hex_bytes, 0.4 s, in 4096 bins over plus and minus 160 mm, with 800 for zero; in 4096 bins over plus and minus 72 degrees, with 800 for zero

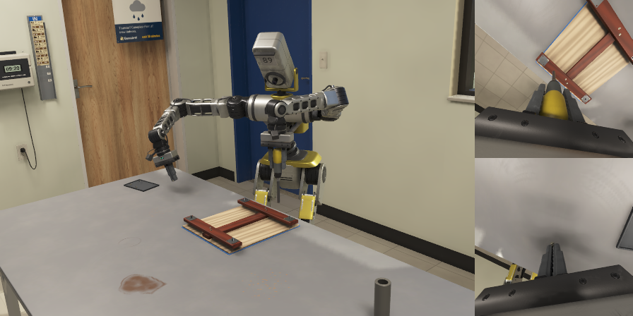R -324 709 2108, 31 94 -13, -85 33 42, 2. L 120 540 1698, -1 100 -1, -92 0 38, 34. Base. Camera 1529, -1 29 96, 100 5 0

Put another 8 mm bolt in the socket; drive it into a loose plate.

8C039792295A8275C5FFF56DB046B0800800800FFE800800800
